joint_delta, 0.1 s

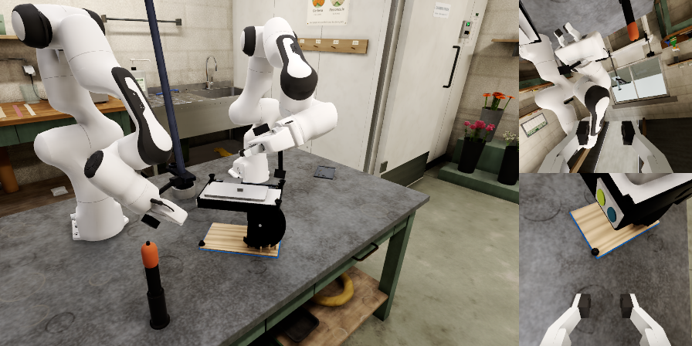R joints 10 -11 3 165 76 38 24, 385 -227 150, 6 63 -78, 97 15 20, 34. L joints 11 12 17 115 79 70 -143, 521 -64 362, -29 -91 -29, 86 -38 33, 37. Camera 1132 -550 649, -69 60 -41, 65 76 2

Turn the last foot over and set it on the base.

R514546500526679477446500 L499501500499500503501500
